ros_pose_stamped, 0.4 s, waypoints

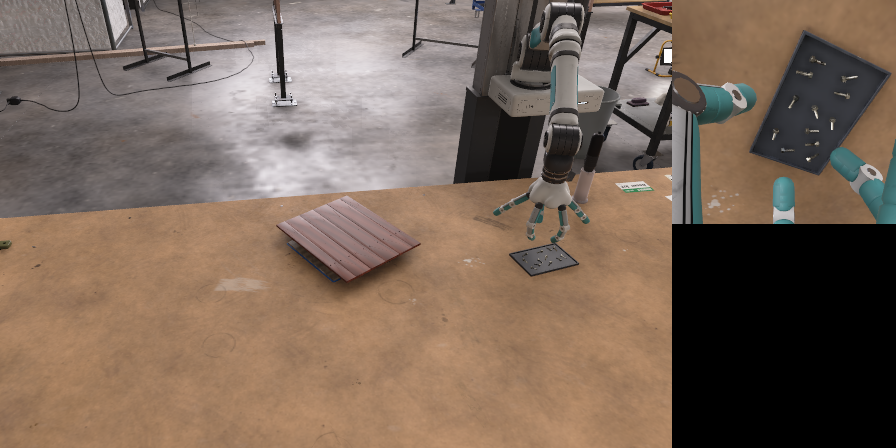R 692 -245 79, 0 2 -100, 94 -34 -1, 74, tips 0 -44 146, 112 -37 130, 27 37 146, -26 36 146, -113 -37 129. Base. Camera 1735 -949 864, -82 13 -56, 15 99 0
pose: {position: {x: 0.6916, y: -0.2451, z: 0.0790}, orientation: {x: -0.819, y: -0.574, z: -0.005, w: 0.008}}
gripper: {position: 0.0739}
thumb: {thumb_x: 0.0000, thumb_y: -0.0443, thumb_z: 0.1458}
index: {index_x: 0.1123, index_y: -0.0365, index_z: 0.1295}
middle: {middle_x: 0.0268, middle_y: 0.0370, middle_z: 0.1461}
ring: {ring_x: -0.0264, ring_y: 0.0362, ring_z: 0.1460}
little: {little_x: -0.1128, little_y: -0.0367, little_z: 0.1291}
base: {forward: 0.0000, left: 0.0000, turn_left: 0.000}

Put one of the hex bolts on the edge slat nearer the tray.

pose: {position: {x: 0.6949, y: -0.2729, z: 0.0745}, orientation: {x: -0.943, y: -0.334, z: -0.003, w: 0.010}}
gripper: {position: 0.0406}
thumb: {thumb_x: 0.0000, thumb_y: -0.0269, thumb_z: 0.1324}
index: {index_x: 0.1126, index_y: -0.0366, index_z: 0.1293}
middle: {middle_x: 0.0161, middle_y: 0.0222, middle_z: 0.1328}
ring: {ring_x: -0.0159, ring_y: 0.0219, ring_z: 0.1327}
little: {little_x: -0.1129, little_y: -0.0368, little_z: 0.1290}
